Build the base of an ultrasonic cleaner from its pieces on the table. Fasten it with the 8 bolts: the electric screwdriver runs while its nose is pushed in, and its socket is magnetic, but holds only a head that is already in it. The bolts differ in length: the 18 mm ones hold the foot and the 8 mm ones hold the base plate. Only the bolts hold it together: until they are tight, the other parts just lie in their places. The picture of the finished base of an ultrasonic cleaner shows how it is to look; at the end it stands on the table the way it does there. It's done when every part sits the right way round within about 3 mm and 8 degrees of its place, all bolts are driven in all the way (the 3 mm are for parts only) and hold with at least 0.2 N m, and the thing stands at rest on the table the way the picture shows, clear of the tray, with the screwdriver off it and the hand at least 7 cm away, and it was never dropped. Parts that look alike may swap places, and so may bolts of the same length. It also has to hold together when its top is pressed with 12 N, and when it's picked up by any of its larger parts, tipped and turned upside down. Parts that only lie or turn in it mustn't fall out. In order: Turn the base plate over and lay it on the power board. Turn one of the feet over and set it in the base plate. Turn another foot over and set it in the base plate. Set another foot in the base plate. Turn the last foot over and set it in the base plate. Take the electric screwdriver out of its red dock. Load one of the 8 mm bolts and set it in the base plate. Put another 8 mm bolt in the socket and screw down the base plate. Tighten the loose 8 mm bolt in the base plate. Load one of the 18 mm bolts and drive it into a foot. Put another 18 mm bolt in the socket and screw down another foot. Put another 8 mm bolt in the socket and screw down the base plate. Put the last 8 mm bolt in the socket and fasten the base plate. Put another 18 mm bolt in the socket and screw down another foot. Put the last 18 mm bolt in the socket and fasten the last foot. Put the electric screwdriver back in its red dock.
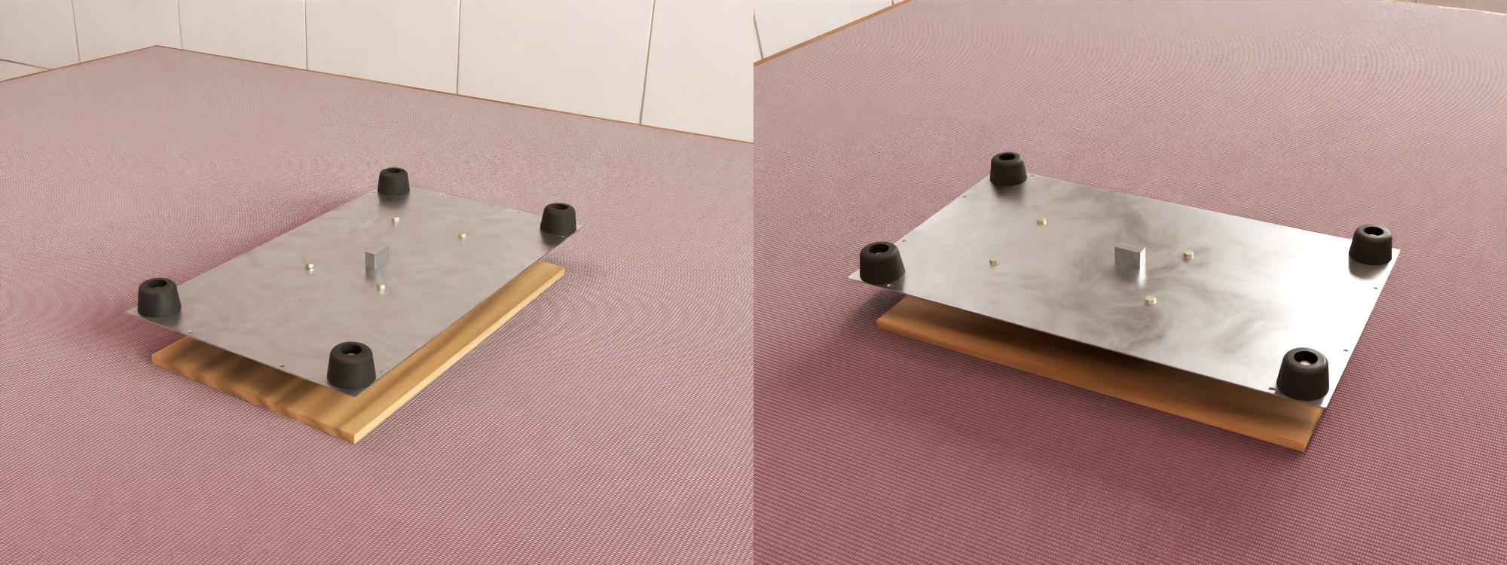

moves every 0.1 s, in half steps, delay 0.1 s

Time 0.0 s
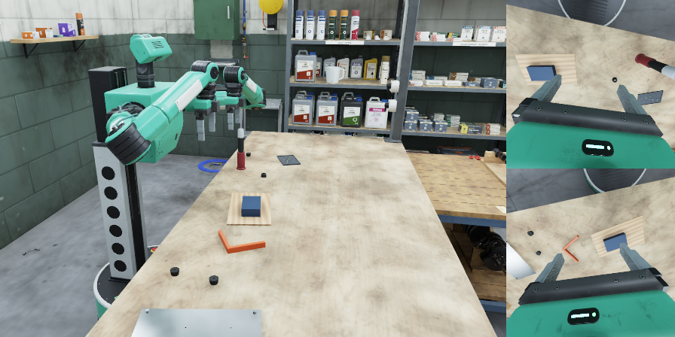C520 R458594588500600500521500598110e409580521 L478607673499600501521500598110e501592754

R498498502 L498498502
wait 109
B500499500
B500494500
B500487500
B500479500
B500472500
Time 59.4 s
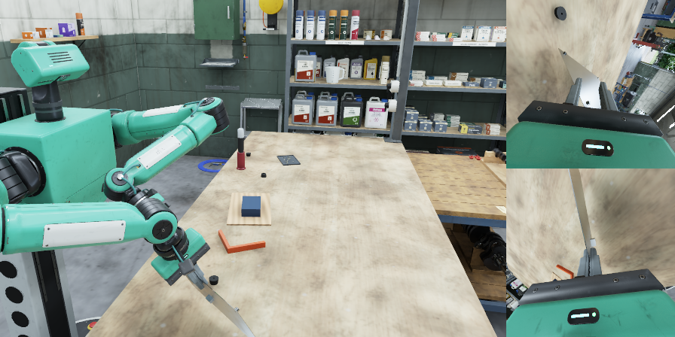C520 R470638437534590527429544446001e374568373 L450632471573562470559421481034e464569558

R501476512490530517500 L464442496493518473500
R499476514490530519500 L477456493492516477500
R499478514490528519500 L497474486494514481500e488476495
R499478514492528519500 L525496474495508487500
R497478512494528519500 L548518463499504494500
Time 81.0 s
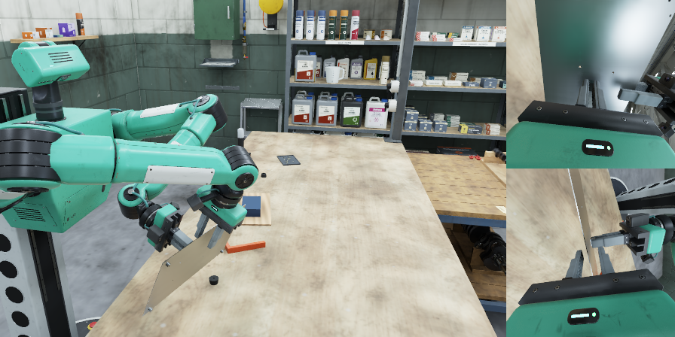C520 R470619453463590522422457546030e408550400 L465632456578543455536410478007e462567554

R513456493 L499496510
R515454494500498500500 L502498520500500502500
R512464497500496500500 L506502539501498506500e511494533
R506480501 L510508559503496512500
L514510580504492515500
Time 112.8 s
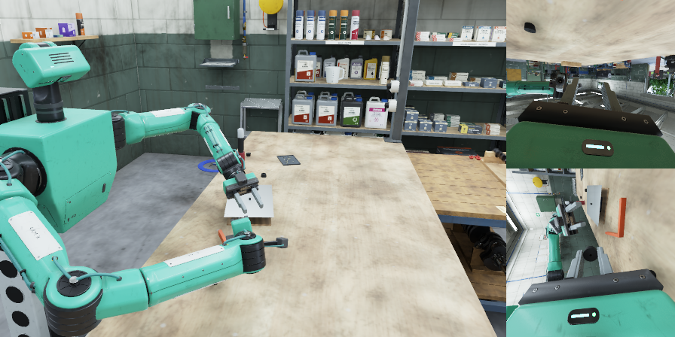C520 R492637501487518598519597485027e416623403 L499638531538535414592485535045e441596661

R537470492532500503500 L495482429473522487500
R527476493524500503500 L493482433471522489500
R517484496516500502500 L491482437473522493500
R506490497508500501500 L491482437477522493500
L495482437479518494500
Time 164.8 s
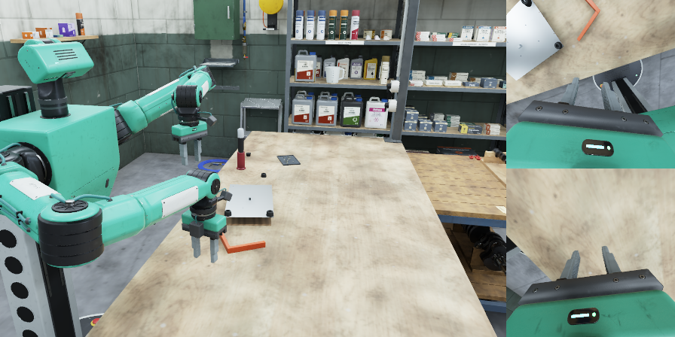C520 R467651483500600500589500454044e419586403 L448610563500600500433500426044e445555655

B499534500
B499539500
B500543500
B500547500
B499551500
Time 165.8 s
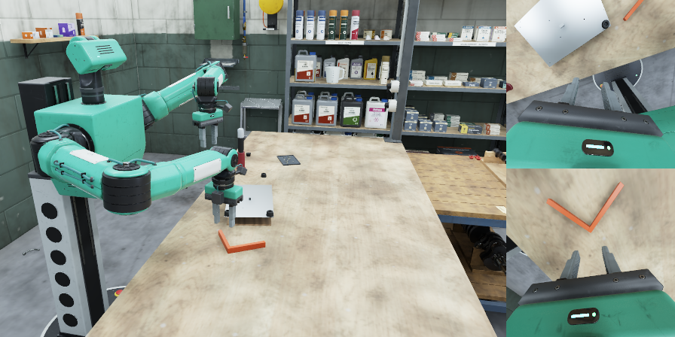C520 R477651538500600500589500454044e430586458 L458610618500600500433500426044e456555710

B499569500
B499571500
B499573501
B499574501
B499574500
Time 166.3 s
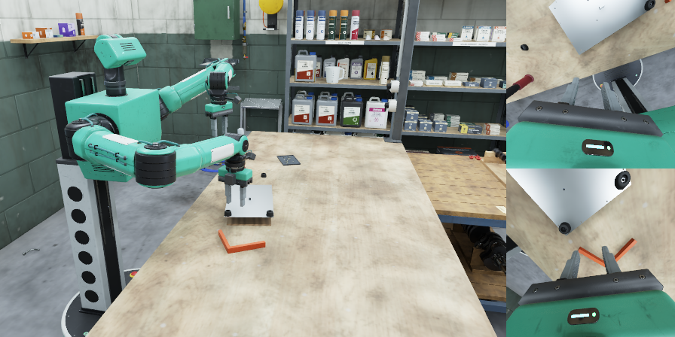C520 R484651572500600500589500455044e436586488 L465610652500600500433500426044e461555741

B499576500
B499576500
B499576500
B499575500
B499573501
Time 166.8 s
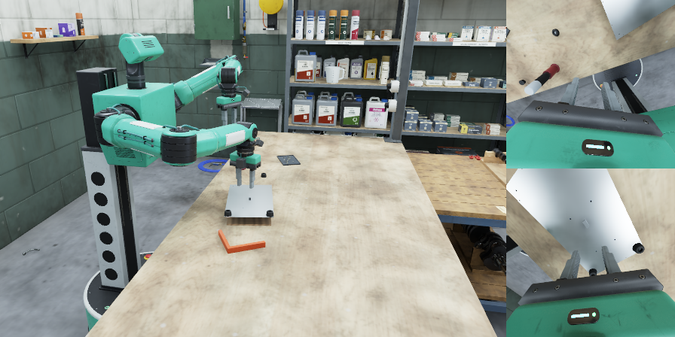C520 R492651612500600500589500455044e444586528 L473610692500600500433500426044e469555781

B499572501
B499570500
B499569500
B499566500
B500564500
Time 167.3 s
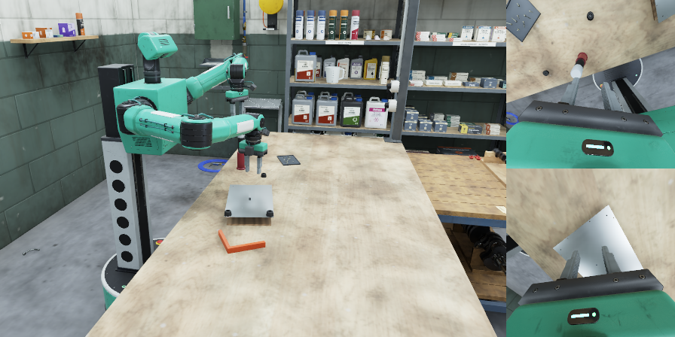C520 R499651649500600500589500455044e451586566 L480610730500600500433500426044e476555819

B500561500
B499558500
B499553501
L496498498500500500500 B499550501
B499545500
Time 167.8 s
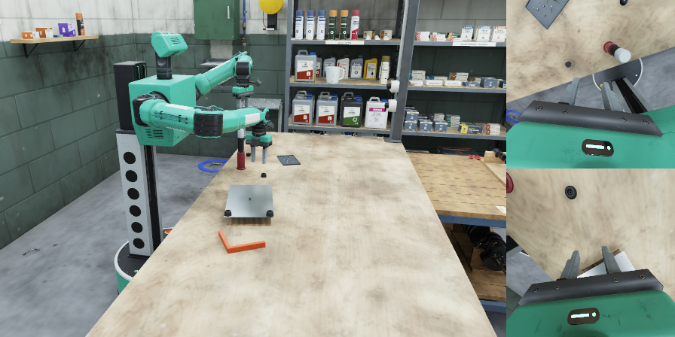C520 R506651680500600500589500455044e458586598 L486610761500600500433500426044e483555850

B499542500
B500537500
B500533500
B500528500
B500522500
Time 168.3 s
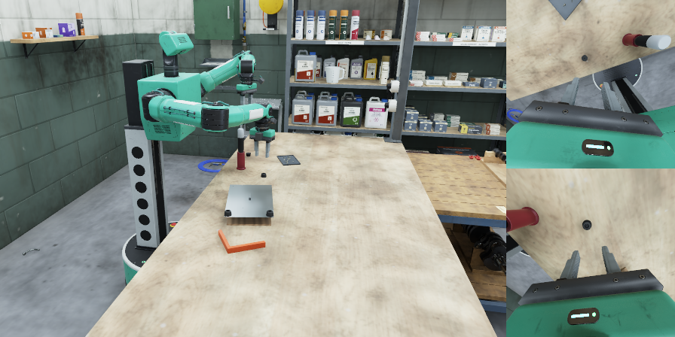C520 R510651700500600500589500455044e462586619 L490610781500600500433500426044e487556872

B500517500
B500512500
B500507500
hold
hold
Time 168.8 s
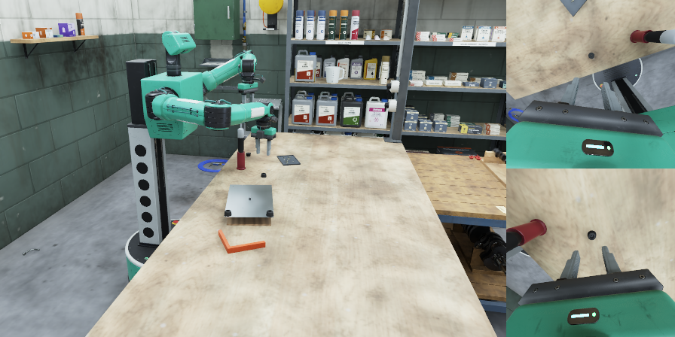C520 R511651707500600500589500455044e464586628 L492610788500600500433500426044e488556880

hold
hold
hold
hold
hold
hold
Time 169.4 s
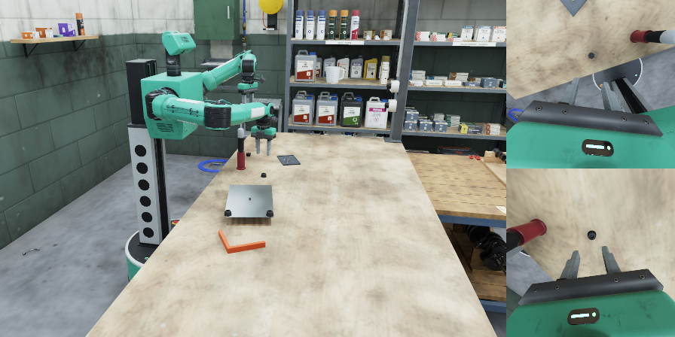C520 R511651707500600500589500455044e464586628 L492610787500600500433500426044e488556880

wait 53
R498500500 L498502500
R498508500 L496512500
R500518500 L496528500
R502534498 L498550500
R502548496 L500572500
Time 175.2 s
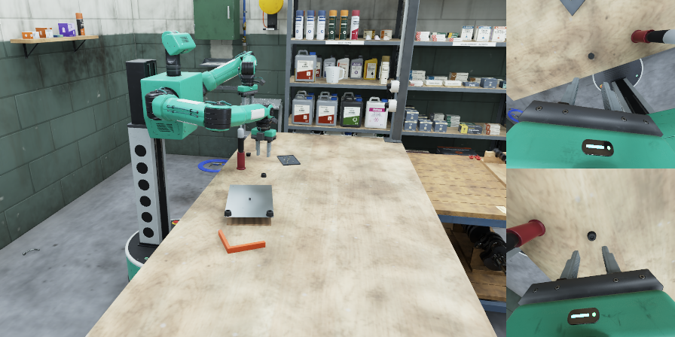C520 R511654707500600500589500455044e464587628 L492615787500600500433500426044e489557880

R502558498 L500588498e519536492
R502558500 L500598498
R500550500 L498600498
R498536500 L498598498
R498522500 L498596498e522544484
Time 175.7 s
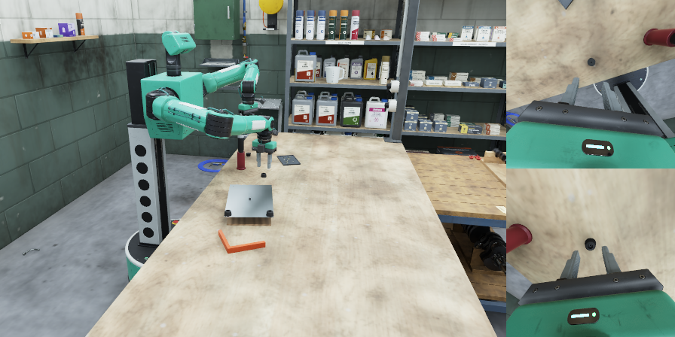C520 R512668707500600500589500455044e465594629 L492640787500600500433500426044e494568878

R498512500 L496594498
L496588500
L496578500
L496562500
L498544500e509520489
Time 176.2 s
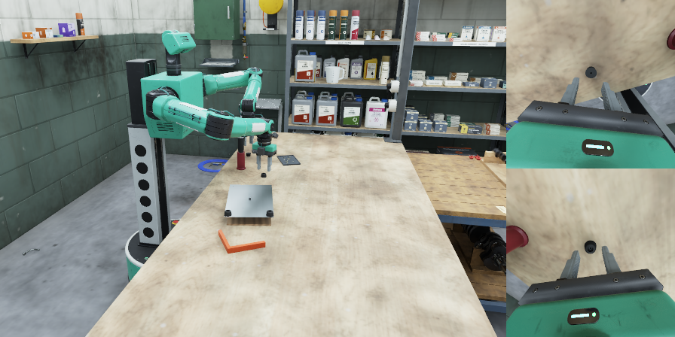C520 R512671707500600500589500455044e465596629 L492664787500600500433500426044e499580875

Re502500502 L500526498
L498514498e505506492
Re502510500 L496508500
Le502496496
Re502508500
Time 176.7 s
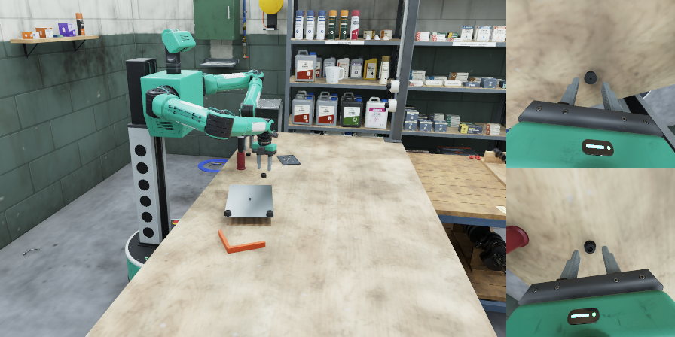C520 R512671707500600500589500455044e465595629 L492670786500600500433500425044e500584873

Le500494496
hold
hold
hold
hold
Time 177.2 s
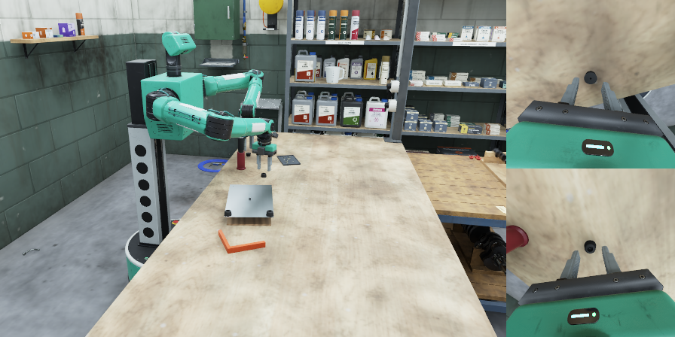C520 R512670707500600500589500455044e465596629 L492670786500600500433500425044e500584873

hold
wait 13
R498502500
R496510500
R496522500
R496530498
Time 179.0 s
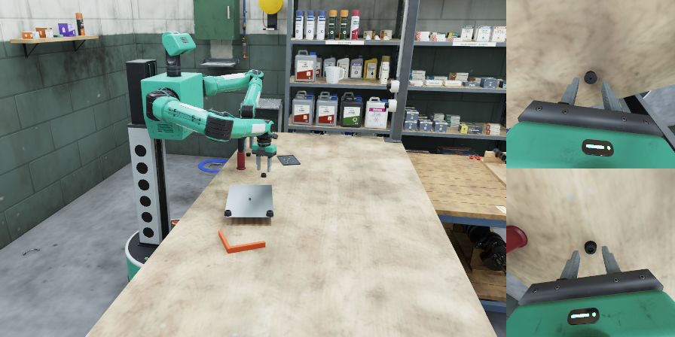C520 R512672707500600500589500455044e465597629 L492670786500600500433500425044e500584873

R496532498
R496522500
R498508500
hold
R498498500500500500460
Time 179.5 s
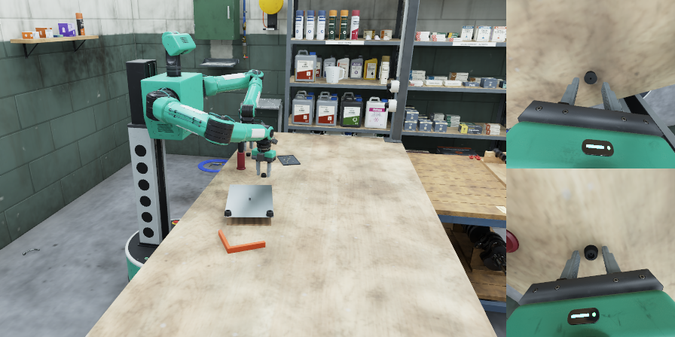C520 R511678706500600500589500455044e465600629 L492670786500600500433500425044e500584873

R498498500500500500460
R498500500500500500460
R498500500500500500474
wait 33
R498498500
R500492500
R500486498e502488500
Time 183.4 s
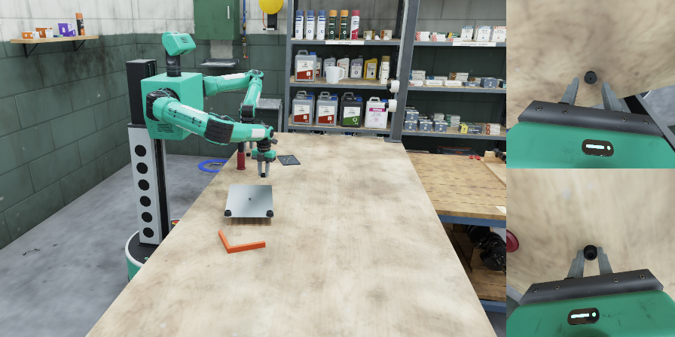C520 R511678706500600500589500455026e465600629 L492670786500600500433500425044e500584873

R499474494
R497464490
R497454476
R498446460
R500446442
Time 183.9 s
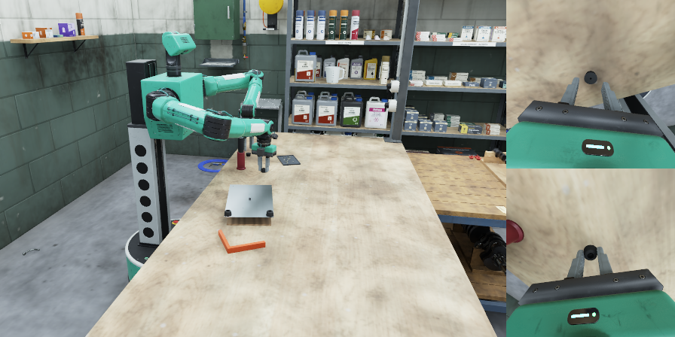C520 R512668701500600500589500455026e461594625 L492670786500600500433500425044e500584873

R501450430
R505458416
R506466406
R506474404e451484465
R506482406
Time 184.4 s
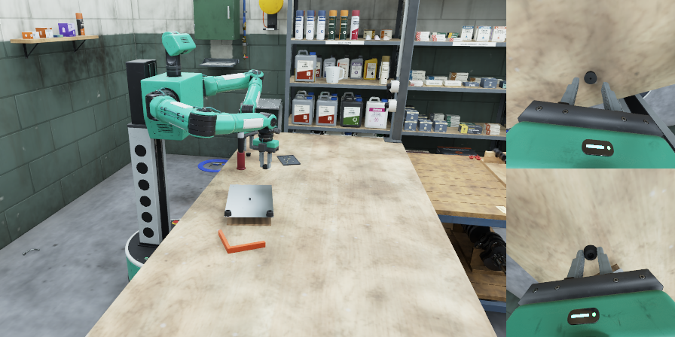C520 R513658681500600500589500455026e450590616 L492670786500600500433500425044e500584873

R508492408
R508502408
R505512418
R499520432498500500500
R499526452
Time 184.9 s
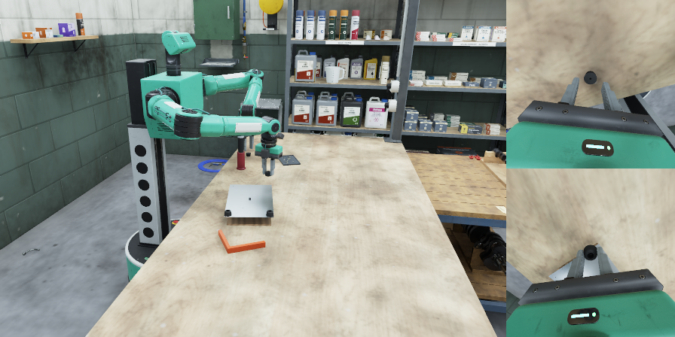C520 R515659657500600500589500455026e438589608 L492670786500600500433500425044e500583873

R501530470
R500528484
R498524496
R498518502e508502503
R498510504
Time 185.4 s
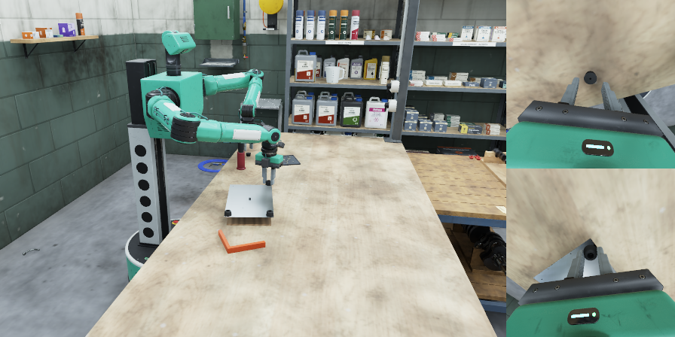C520 R515666651500600500589500455026e436592607 L492670786500600500433500425044e500583873

R498502502
hold
hold
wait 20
R498498504
R500500504
